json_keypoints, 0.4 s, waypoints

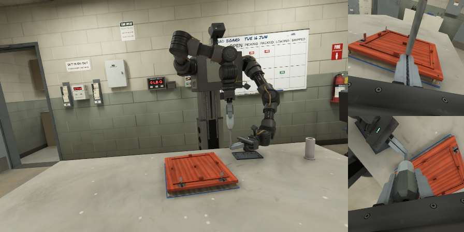R 504 -153 276, 1 0 -100, 89 -46 1, 34. L 503 -144 95, 11 -99 -7, -99 -11 0, 2. Base. Camera 1255 -586 428, -97 18 -16, 20 98 -9
{"right": {"points": [502.8, -153.7, 396.1, 479.6, -140.9, 276.0, 527.8, -165.8, 276.2]}, "left": {"points": [490.5, -25.2, 103.7, 492.5, -145.4, 94.8, 514.3, -143.0, 94.7]}, "base": [0.0, 0.0, 0.000]}

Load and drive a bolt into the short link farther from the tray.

{"right": {"points": [504.0, -153.8, 391.5, 484.3, -143.2, 271.6, 523.5, -163.3, 271.5]}, "left": {"points": [489.4, -26.4, 105.5, 491.4, -146.6, 97.2, 514.3, -144.0, 97.1]}}
